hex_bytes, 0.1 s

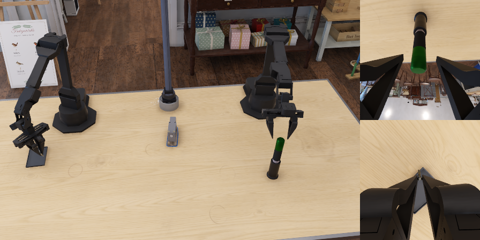R -596 1092 1084, 14 98 -14, -55 -4 -83, 8. L 383 952 1030, -3 87 -49, 100 0 -6, 56. Camera 1152, 0 64 76, 100 0 0

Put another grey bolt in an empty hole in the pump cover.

8847D87C97F382571FFFF800800800800800800279
